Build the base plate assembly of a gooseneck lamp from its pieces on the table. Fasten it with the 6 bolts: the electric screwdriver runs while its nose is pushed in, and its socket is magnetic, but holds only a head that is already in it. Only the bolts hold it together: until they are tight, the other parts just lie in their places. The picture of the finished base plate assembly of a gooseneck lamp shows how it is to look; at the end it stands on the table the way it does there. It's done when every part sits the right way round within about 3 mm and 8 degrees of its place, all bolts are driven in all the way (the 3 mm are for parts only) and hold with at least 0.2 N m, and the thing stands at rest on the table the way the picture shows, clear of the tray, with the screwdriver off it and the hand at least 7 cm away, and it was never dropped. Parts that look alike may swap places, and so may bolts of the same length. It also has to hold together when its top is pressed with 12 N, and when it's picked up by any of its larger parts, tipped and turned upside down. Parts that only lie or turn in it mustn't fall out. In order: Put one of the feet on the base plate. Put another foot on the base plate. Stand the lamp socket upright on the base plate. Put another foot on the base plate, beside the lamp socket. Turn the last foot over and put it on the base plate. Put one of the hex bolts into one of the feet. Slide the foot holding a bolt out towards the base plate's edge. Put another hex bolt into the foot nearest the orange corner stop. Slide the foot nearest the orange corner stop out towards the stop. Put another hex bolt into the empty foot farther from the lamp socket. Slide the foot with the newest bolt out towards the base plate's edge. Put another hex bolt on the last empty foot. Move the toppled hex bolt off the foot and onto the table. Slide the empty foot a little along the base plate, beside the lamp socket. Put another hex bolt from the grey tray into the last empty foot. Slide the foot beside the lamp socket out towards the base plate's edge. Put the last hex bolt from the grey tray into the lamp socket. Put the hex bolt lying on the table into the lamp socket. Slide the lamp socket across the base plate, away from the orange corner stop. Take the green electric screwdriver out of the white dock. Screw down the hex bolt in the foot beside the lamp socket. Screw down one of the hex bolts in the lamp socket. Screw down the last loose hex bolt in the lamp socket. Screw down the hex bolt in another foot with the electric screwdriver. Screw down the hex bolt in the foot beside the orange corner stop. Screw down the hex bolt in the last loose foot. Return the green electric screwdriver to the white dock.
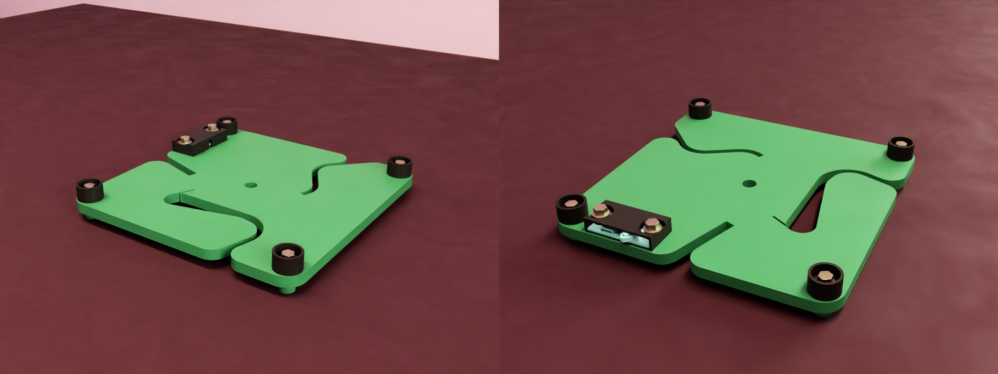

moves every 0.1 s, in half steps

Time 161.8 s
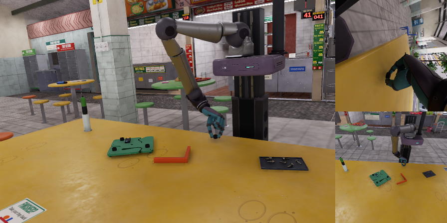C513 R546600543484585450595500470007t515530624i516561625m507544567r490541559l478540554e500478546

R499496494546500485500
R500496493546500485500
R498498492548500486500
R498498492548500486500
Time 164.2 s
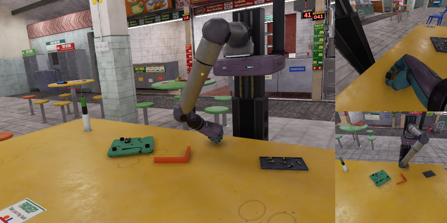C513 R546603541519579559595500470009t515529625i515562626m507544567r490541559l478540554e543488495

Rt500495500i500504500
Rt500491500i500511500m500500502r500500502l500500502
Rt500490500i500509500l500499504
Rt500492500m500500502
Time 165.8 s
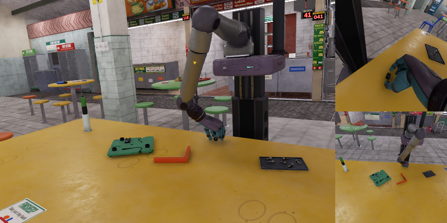C513 R546603542510595530595499470021t515522624i516572626m506543574r490540566l478539560e535476501

R502496511454500515500
R503498514456500516500
R504498512456500516500
R504498512454500515500
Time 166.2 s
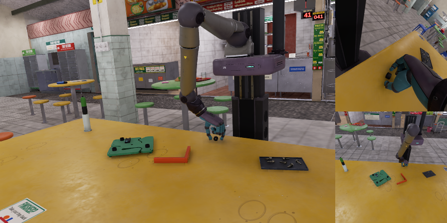C513 R546603542502600506595500469021t515522624i516572626m506543574r490540566l478539560e523470511

R502498511454500515500
R501498513454500515500
R502500511453500516500
R503500514453500516500
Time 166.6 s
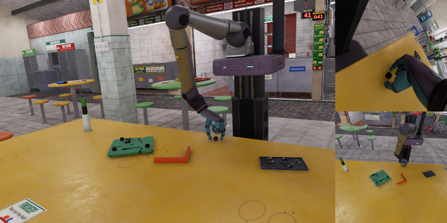C513 R546603543494598480595500469021t515522624i516572626m506544574r490540566l479539560e511470526

R504502512454500515500
R504502512454500515500
R505504511454498515500
R505504511454500515500
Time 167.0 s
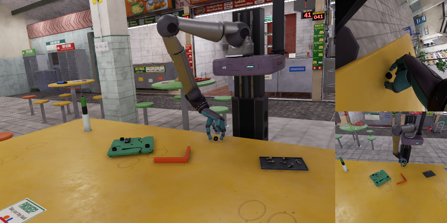C513 R546603544486589456595500470021t515522624i516572626m506544574r490540566l479539560e501475542

R503504509454500515500
R503504509456500516500
R503504509456500516500
R503504509461500515500
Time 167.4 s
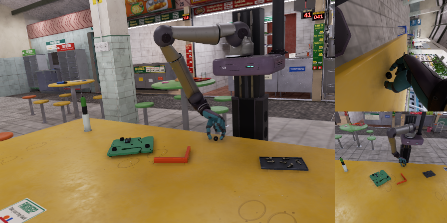C513 R546603544480574436595500470021t515522624i516572626m506544574r490540566l479539560e496484557

R503504507466500511500
R502504504474500509500
R503504502481500507500
R503504502
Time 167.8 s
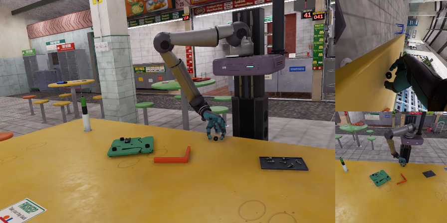C513 R546603545476563426595500470021t515522624i516572626m506544574r490540566l479539560e495491566

R502502501494500501500
hold
Rt500502500i499496500
R502500501t500505500i499494500
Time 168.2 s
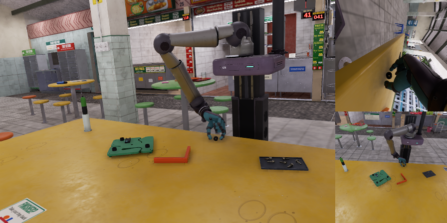C513 R546603545476562425595500470019t515523624i515570626m507543574r490540566l479539560e495492567

Rt500505500i500493500
Rt500505500i500493500
Rt500505500i501493500
Rt500505500i501493500
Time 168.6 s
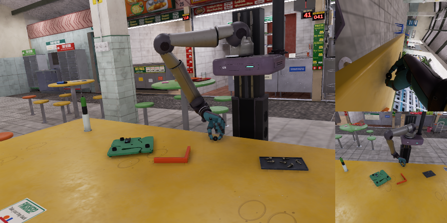C513 R546603545476562425595500470009t515529625i515562626m507544574r490540566l479539560e495492567

Rt500504500i501493500
Rt500502499i500495498
Rt501505498i501493497m500500498r500500497l500500498
Rt501506498m500500497l501500497
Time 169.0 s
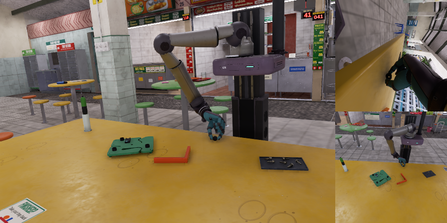C513 R546603545476562425595500470008t515528624i516559625m507544573r490540565l478539558e495492567

Rt501509498i501493498m500500497r500500497
Rt501508499i501493499m500500497r500500497l501501497
Rm500500497r500500497
Rm500500497r500501498
Rm500500497r500501498l500501499
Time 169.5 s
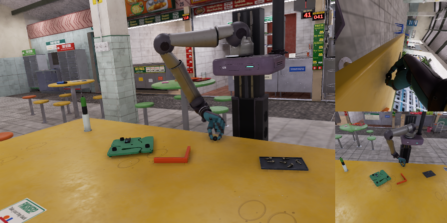C513 R546603545476562425595500470008t515529625i516560626m507544568r490541561l479540555e495492567

hold
hold
R502496501
R502492501
R502486501
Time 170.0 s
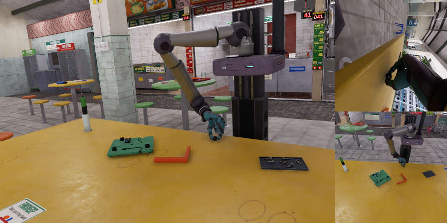C513 R546603545476562425595500470008t515529625i516560626m507544567r490541560l479541554e495492567

R502482501
R502484501
hold
hold
